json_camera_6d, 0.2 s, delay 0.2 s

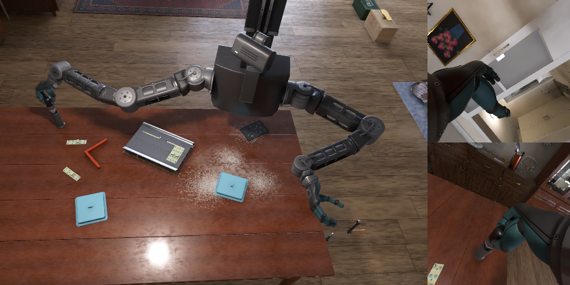R -839 -209 1604, -11 69 72, -99 -15 -1, 27, tips 16 27 124, 21 68 125, 4 70 124, -12 66 122. L 458 269 1184, 83 48 -27, 55 -65 53, 75, tips 15 -2 125, 21 -92 126, 4 -92 125, -12 -92 122. Base. Camera 1419, 8 -59 -80
{"right": {"position": [-0.839, -0.209, 1.604], "rotation": [-0.104, 0.712, -0.694, -0.989, -0.149, -0.006], "gripper": 0.027, "thumb": [0.016, 0.027, 0.124], "index": [0.021, 0.068, 0.125], "middle": [0.004, 0.070, 0.124], "ring": [-0.012, 0.066, 0.122]}, "left": {"position": [0.458, 0.269, 1.184], "rotation": [-0.082, 0.590, 0.803, 0.549, -0.645, 0.531], "gripper": 0.075, "thumb": [0.015, -0.002, 0.125], "index": [0.021, -0.092, 0.126], "middle": [0.004, -0.092, 0.125], "ring": [-0.012, -0.092, 0.122]}, "base": [0.000, 0.000, 0.000]}

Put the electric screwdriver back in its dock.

{"right": {"position": [-0.839, -0.208, 1.600], "rotation": [-0.104, 0.712, -0.695, -0.989, -0.150, -0.006], "gripper": 0.011, "thumb": [0.019, 0.061, 0.110], "index": [0.019, 0.045, 0.116], "middle": [0.005, 0.058, 0.120], "ring": [-0.012, 0.066, 0.122]}, "left": {"position": [0.458, 0.269, 1.184], "rotation": [-0.083, 0.590, 0.803, 0.549, -0.645, 0.531], "gripper": 0.075, "thumb": [0.015, -0.002, 0.125], "index": [0.021, -0.092, 0.126], "middle": [0.004, -0.092, 0.125], "ring": [-0.012, -0.092, 0.122]}, "base": [0.000, 0.000, 0.000]}
